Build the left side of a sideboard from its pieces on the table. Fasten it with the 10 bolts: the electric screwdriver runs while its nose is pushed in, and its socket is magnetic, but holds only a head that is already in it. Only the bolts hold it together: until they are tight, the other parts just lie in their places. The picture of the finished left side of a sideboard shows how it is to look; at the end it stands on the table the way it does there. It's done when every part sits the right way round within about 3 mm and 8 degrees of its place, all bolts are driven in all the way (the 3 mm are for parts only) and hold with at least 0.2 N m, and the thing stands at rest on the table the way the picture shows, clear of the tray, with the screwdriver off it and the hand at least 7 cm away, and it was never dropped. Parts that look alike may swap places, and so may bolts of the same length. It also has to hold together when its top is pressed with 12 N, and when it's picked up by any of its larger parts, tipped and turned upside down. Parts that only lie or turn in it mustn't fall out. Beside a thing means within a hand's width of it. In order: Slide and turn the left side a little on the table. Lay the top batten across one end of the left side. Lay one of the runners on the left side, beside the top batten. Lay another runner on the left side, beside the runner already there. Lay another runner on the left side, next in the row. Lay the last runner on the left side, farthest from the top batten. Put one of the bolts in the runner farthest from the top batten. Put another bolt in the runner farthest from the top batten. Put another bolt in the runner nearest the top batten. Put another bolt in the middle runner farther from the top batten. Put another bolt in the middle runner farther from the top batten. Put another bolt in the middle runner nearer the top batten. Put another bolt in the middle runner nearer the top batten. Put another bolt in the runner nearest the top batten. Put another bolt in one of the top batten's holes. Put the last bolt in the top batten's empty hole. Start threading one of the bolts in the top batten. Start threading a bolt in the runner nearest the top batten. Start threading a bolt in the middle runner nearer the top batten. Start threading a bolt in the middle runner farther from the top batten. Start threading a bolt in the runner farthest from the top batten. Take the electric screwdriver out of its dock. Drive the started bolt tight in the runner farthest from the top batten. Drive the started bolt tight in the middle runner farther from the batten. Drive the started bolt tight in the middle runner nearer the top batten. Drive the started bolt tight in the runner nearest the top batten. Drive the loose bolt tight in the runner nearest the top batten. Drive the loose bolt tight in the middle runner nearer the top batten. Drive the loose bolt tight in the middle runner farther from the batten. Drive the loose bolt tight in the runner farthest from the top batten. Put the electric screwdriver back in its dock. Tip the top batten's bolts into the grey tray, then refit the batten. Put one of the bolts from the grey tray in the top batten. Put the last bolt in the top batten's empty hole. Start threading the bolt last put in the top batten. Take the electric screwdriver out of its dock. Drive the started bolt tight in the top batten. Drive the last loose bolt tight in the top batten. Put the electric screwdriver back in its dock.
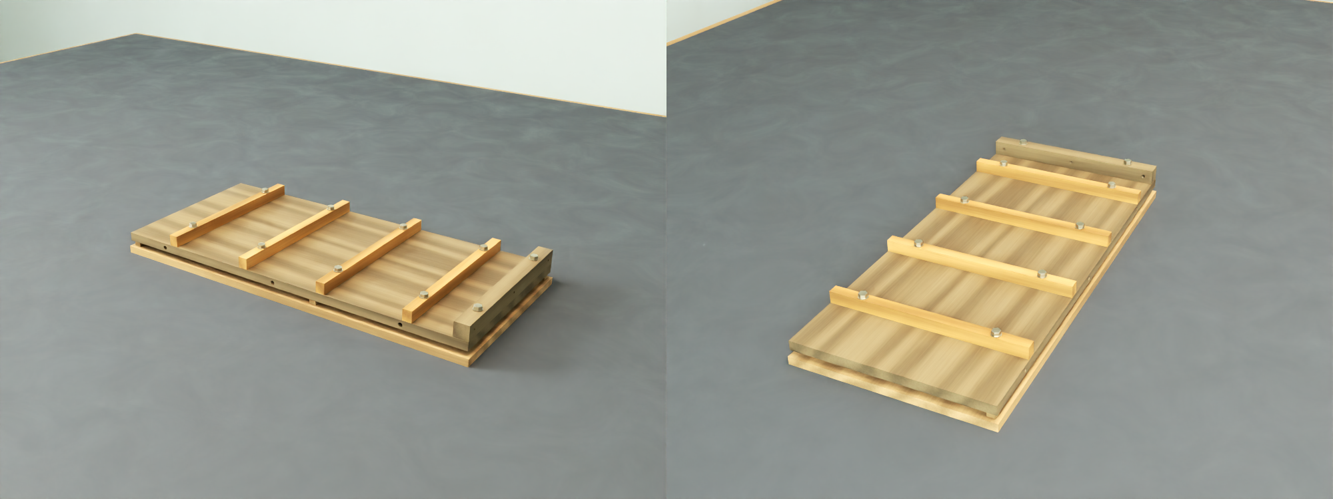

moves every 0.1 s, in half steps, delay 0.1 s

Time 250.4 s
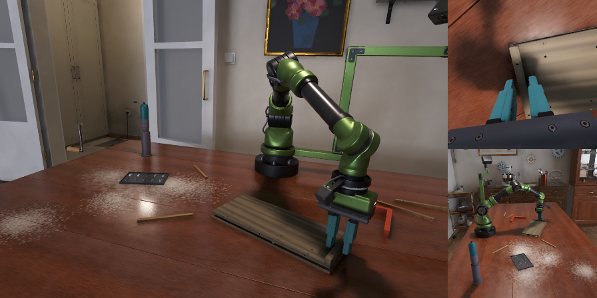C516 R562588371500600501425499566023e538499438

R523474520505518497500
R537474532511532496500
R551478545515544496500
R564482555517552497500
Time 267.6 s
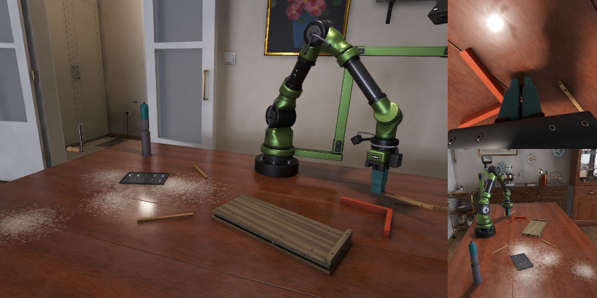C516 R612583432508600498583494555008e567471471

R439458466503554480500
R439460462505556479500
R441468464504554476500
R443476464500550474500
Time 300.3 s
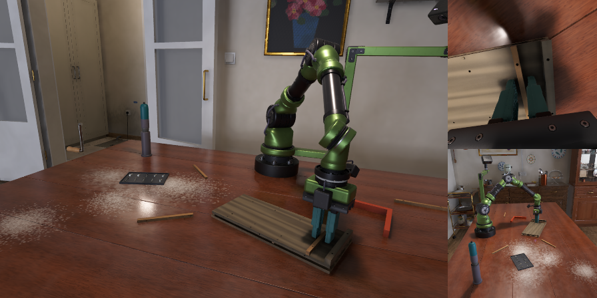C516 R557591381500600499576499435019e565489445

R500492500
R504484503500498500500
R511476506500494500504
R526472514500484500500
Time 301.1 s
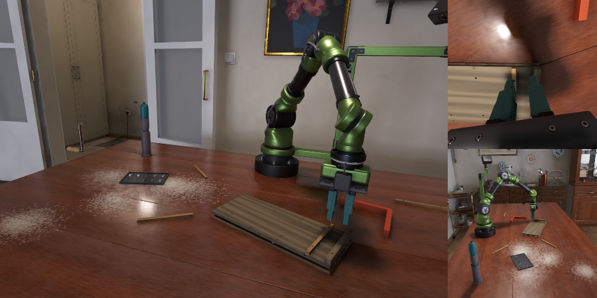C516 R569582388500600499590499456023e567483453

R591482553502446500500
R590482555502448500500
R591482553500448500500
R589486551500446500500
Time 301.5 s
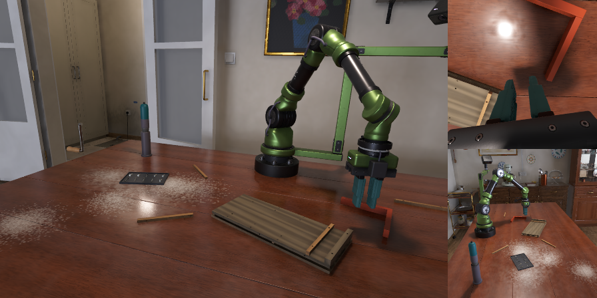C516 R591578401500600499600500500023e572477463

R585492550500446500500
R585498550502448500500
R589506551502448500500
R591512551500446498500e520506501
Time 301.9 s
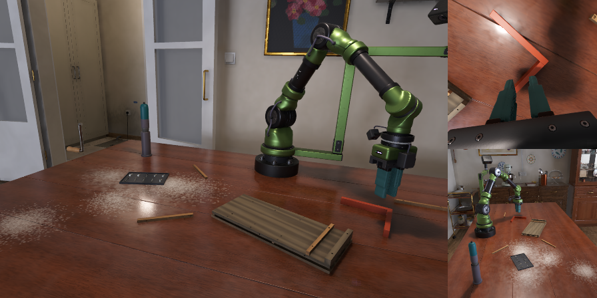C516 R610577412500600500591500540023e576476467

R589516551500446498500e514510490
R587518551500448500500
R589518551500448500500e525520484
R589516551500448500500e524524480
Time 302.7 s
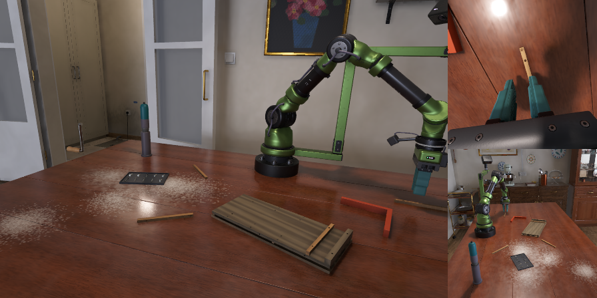C516 R646585433501600500541500591023e586485460

R511510506500492500500
R504506503
R500502500500500498500
hold
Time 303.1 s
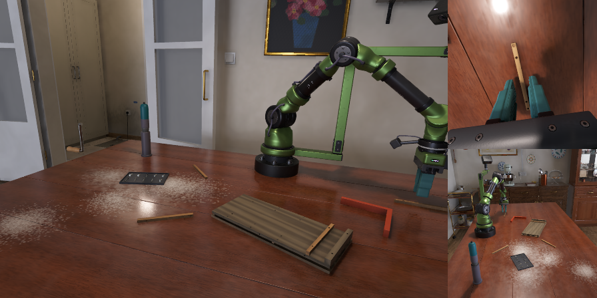C516 R647586434501600500538500593023e587486459

R500500498500500500500
hold
R500500500
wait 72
R491500505
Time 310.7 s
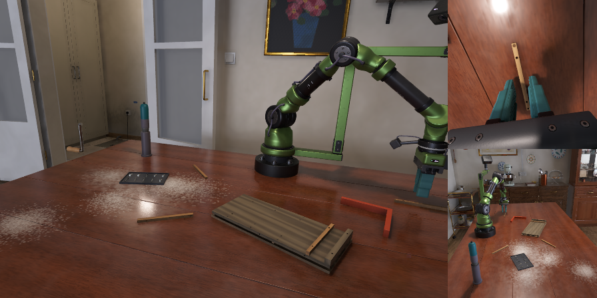C516 R647586434501600500538500593023e587486459

R480500509
R465502515
R450508518500498500500
R448516518
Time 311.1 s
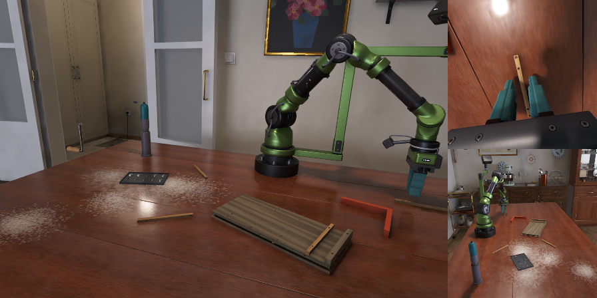C516 R641587436501600500537500593023e584483461

R457526515
R472530510
R489528504
R498522502
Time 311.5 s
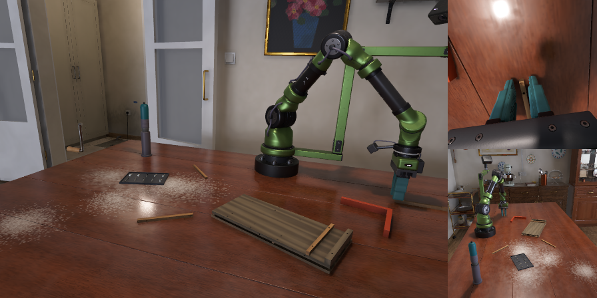C516 R634593439501600500537500593023e581482461

R498514502
R498508500
hold
hold
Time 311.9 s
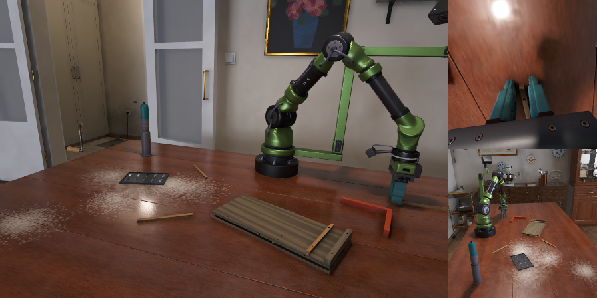C516 R633595439501600500537500593023e582482460

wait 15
R500500500500500500496
hold
hold
hold
R500500500500500500496
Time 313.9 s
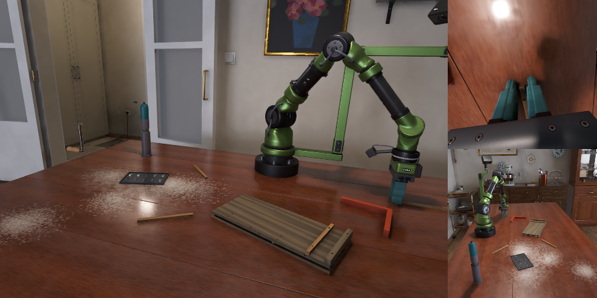C516 R633595439501600500537500593019e582482460

hold
R500500500500500500496
hold
R500500500500500500497
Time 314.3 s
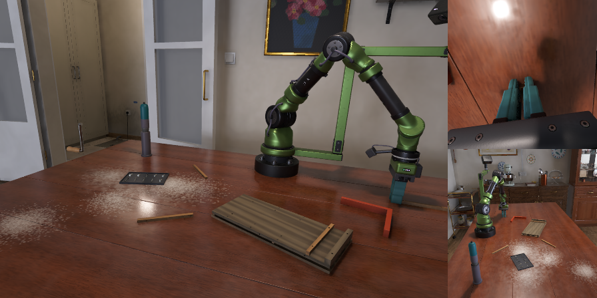C516 R633595439501600500537500593011e582482460

hold
R500500500500500500497
hold
hold
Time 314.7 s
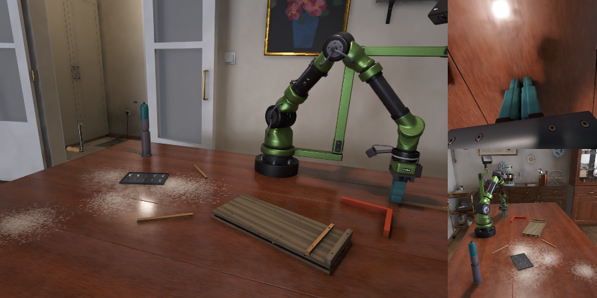C516 R633595439501600500537500593007e582482460

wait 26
R500498500
R500492500
R500482500
R500470500
R498458500498504498500
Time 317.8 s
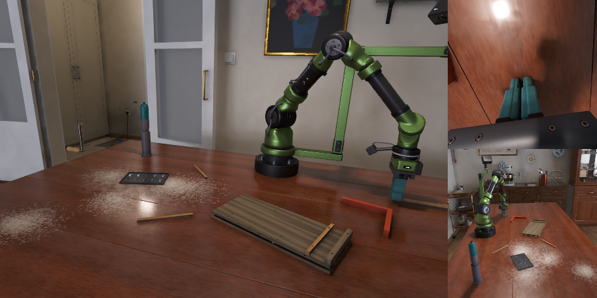C516 R633591439501600500537500593007e580481462

R496440501497512495500
R494422499493520491500
R491408494492528489500
R485402492492534487500
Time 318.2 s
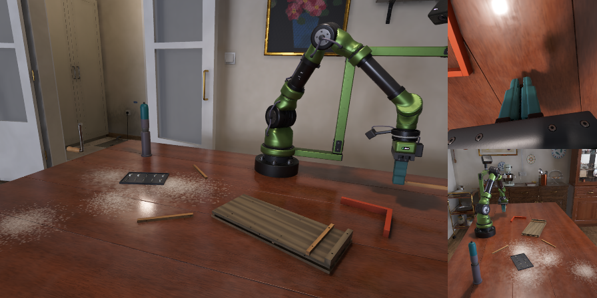C516 R632575438507600495550501587007e572472472

R485400492491536482500
R483400491491536480500
R481402491493536481500
R476408488495536481500
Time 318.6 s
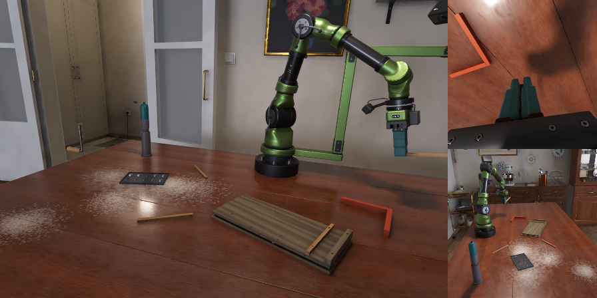C516 R628552436518597485572497570007e561465490

R465414480495536479500
R452422474496536477500
R434430469498534477500
R425438464498534477500
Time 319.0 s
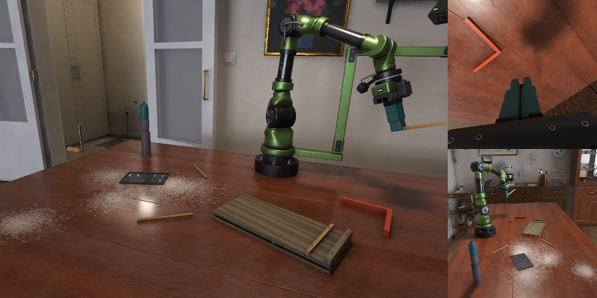C516 R617535431529592475587485548007e554464506

R421448461498534475500
R421464463500532476500
R421484463500532476500
R421508461502532474500
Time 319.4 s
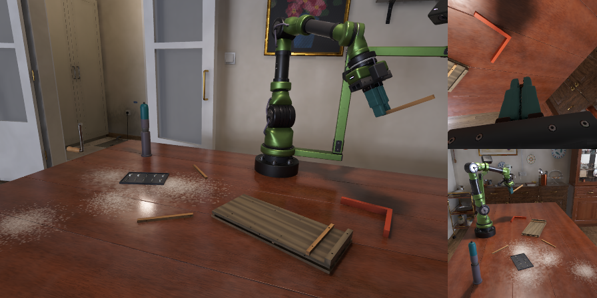C516 R599526423539586466591468525007e552465515

R421530461503530472500
R425546464503528472500
R427556466503528472500
R432564469504528472500
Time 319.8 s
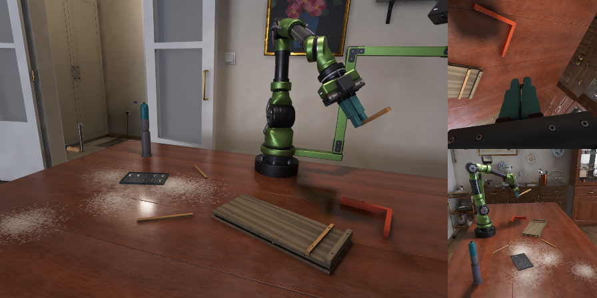C516 R583536415549577459585448504007e551464511

R446572473507528471500
R461582477507526469500
R474592484507526469500
R482596489507524469500
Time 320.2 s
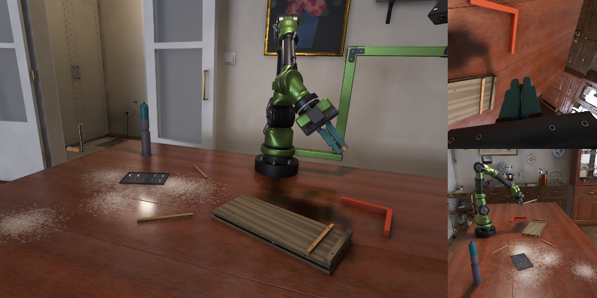C516 R573554410557567452569430485007e551464495

R484598489507524469500
R485596490507522471500
R487588492506518473500
R489576494505514479500
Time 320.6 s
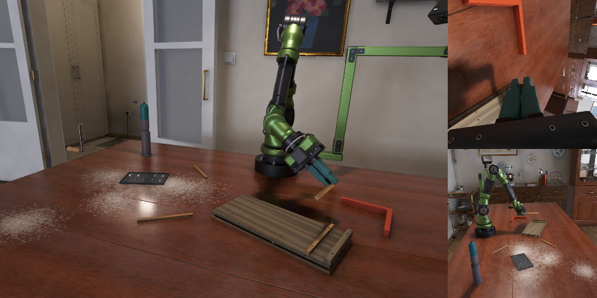C516 R570575408564556446548417471007e550472467

R492562497502510486500
R494548499501506492500
R496534501501502496500
R500524502
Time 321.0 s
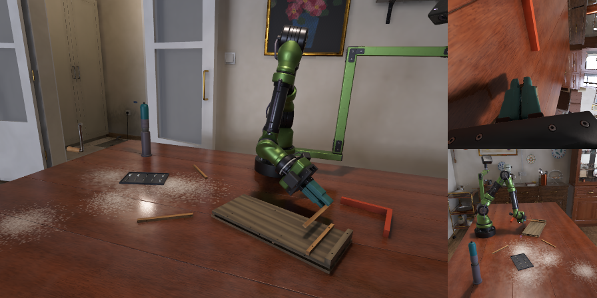C516 R569586408565551444539414467007e546481453

R500516500
R500510500
hold
hold
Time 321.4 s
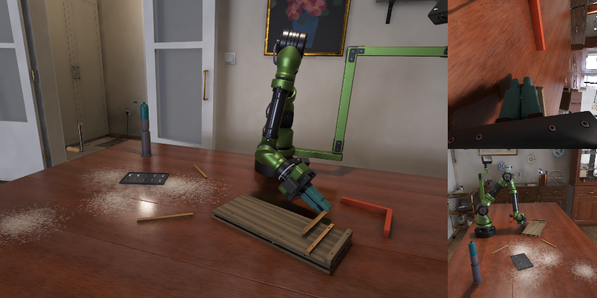C516 R569588408565551444539414467007e546483451

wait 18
R502504500
R502506500
R500506498
R500506498
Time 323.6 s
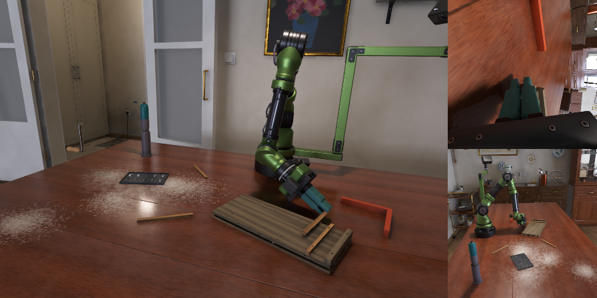C516 R569589408565551444540414467007e546484450

hold
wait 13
R500500500500500500510
hold
hold
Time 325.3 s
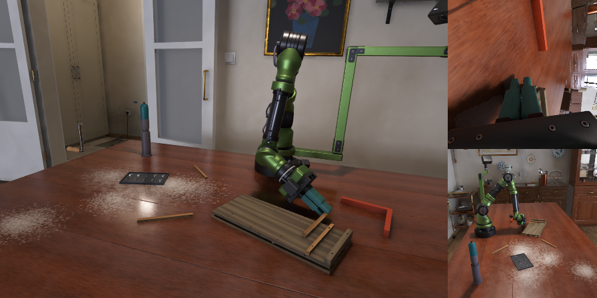C516 R569590407565551444539414467007e546484449

hold
hold
hold
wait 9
R500500500504500503500
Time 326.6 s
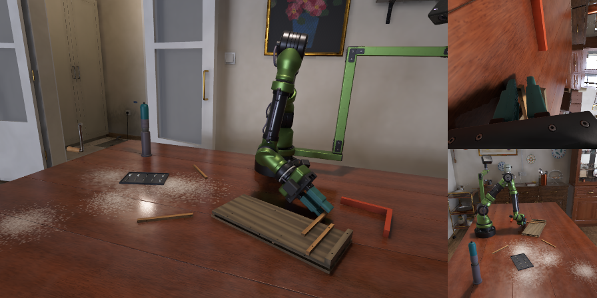C516 R569590407565551444539414467017e546484449

R500500502507500507500
R500502500514500516500
R502504500524500526500
R500504500531500533506
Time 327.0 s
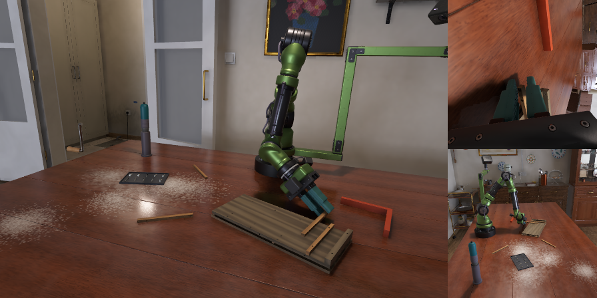C516 R569590408558565451550424458017e552479455

R500504502534500540500
R500504502536500542500e554478543
R498502502534500540500
R498502502533502536500
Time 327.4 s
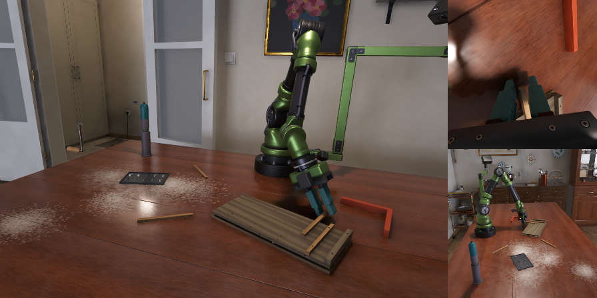C516 R569591408534589471569455443023e563474464

R498502500533502536500
R498502502534502540500
R497502504529502535500e562524494
R495500503522502526500e534518491
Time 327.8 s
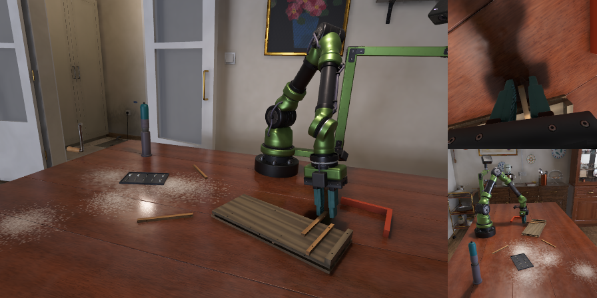C516 R569591408507599493576490436023e577478464

R496500501514502516500
R500502500505500507500e503504494
R502502500
hold
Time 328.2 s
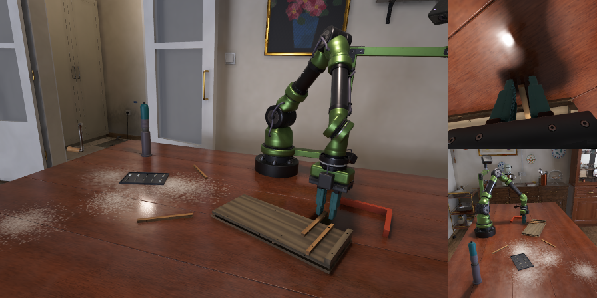C516 R568591408500600499576499435023e579479463

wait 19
R500500500500500500496
hold
hold
hold
R500500500500500500496
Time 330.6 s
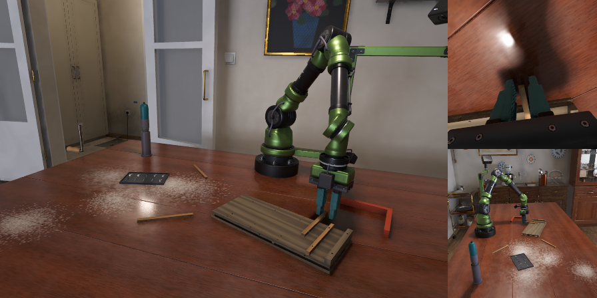C516 R568591408500600499576499435019e579479463

hold
R500500500500500500496
hold
R500500500500500500497
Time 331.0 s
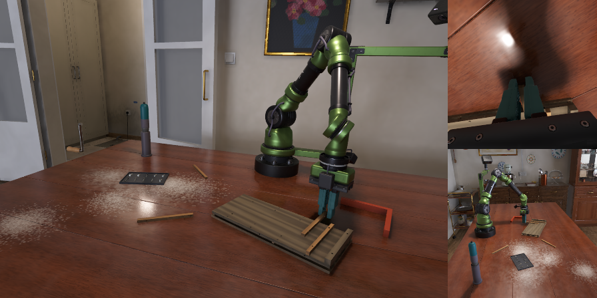C516 R568591408500600499576499435012e579479463

hold
R500500500500500500497
hold
hold
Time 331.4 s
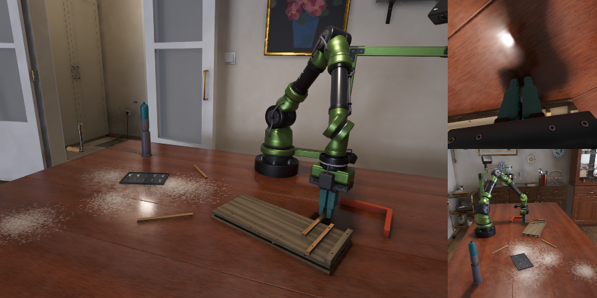C516 R568591408500600499576499435008e579479463

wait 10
R500496500e490496500
R500494500497500495500
R500494498492500489500
R502496498483500481500
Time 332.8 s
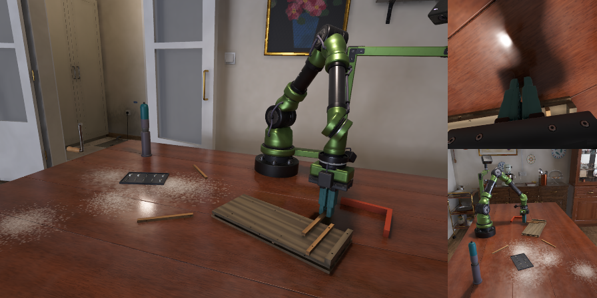C516 R569591408504600496576494435008e575477464

R502496498475500470500
R502498498471500465500
R502498498471500467500
R502498500473500469500
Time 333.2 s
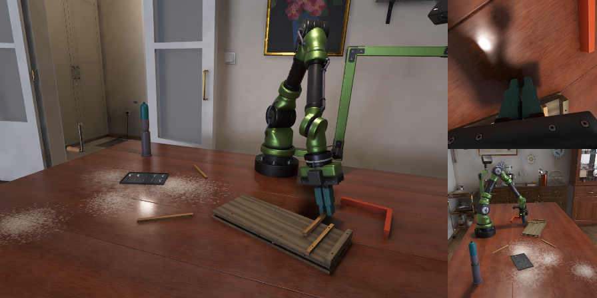C516 R569590408528593476571463440008e559473466

R502498500473500469500
R500498498471500467500
R501498496469500467500
R503498494466500462500e458530459
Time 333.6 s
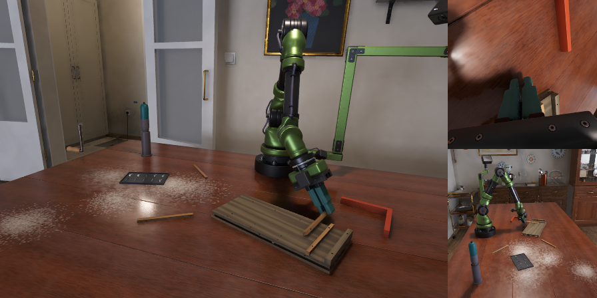C516 R570590408549576458558435451008e546474463

R503496496464500460500
R499496496465500464500
R499498496471500469500
R500500498479498478500
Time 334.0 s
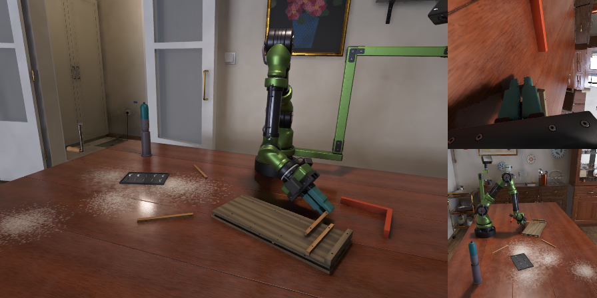C516 R570589407567547442536412469008e534485451

R502500500488500488500
R502500500495500495500
R502502500
hold
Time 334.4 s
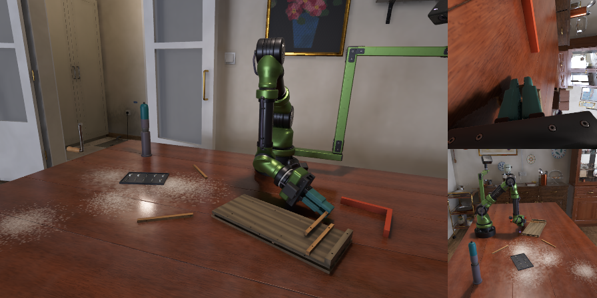C516 R570589407569540440531408475008e531489449

hold
R500500500
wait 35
R500504500
R500506500
hold
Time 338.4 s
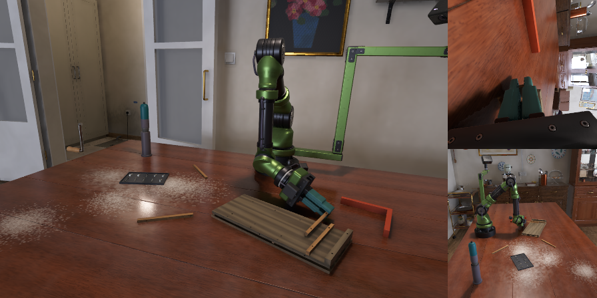C516 R571590407569540440531408474008e530489448

hold
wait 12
R500500500500500498510
hold
hold
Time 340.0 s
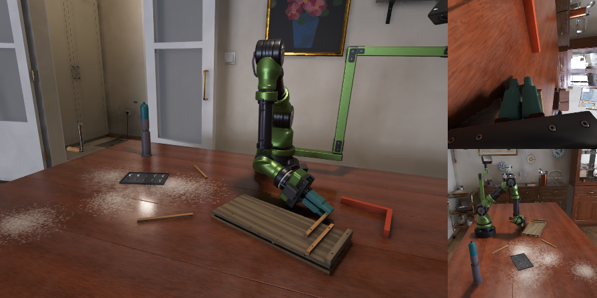C516 R571590407570540440531408475008e530490448

hold
hold
hold
hold
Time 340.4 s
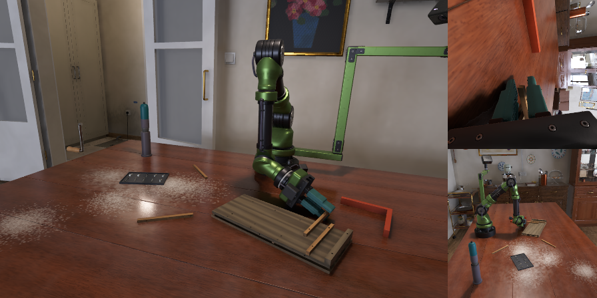C516 R571590407570540440530408475018e530490448

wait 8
R500502500503500505500
R500502500507500507500
R500500502512500514500
R499500504520500524500
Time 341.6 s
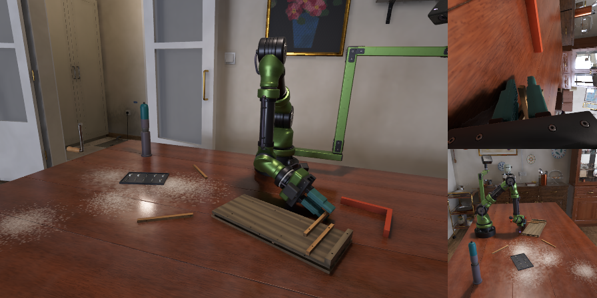C516 R571590407567547443536412470018e534486450

R497500504529500533505
R500500502534500538500
R498500502534500540500
R498502502532500538500
